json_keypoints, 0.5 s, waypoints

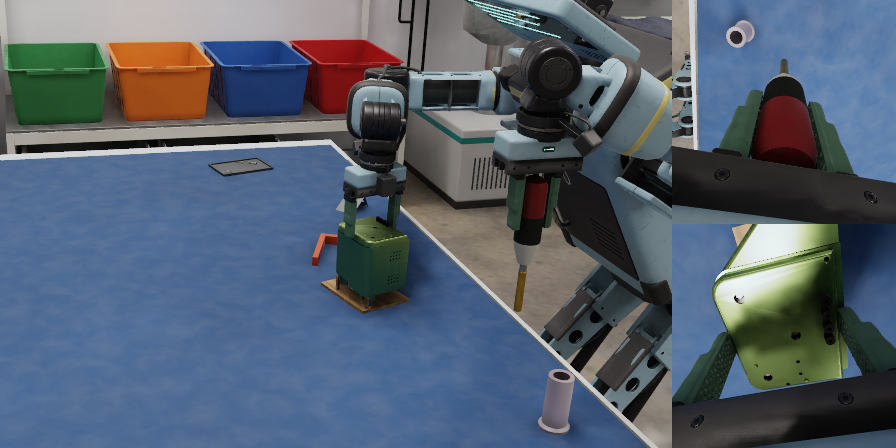R 530 -15 148, 1 -1 -100, -96 -27 -1, 88. L 498 477 354, 0 0 -100, 100 -1 0, 37. Base. Camera 1150 1507 807, -32 -87 -37, -95 32 5
{"right": {"points": [528.3, -14.3, 267.7, 581.8, -0.9, 148.3, 478.1, -29.7, 147.1]}, "left": {"points": [498.7, 476.8, 473.9, 526.8, 476.5, 353.8, 470.0, 477.3, 354.0]}, "base": [0.0, 0.0, 0.000]}

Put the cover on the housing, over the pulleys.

{"right": {"points": [527.8, -13.9, 263.5, 576.5, -1.8, 144.1, 482.4, -27.9, 143.0]}, "left": {"points": [498.4, 476.6, 475.2, 508.1, 476.5, 355.2, 488.1, 476.8, 355.2]}, "base": [0.0, -0.1, 0.000]}
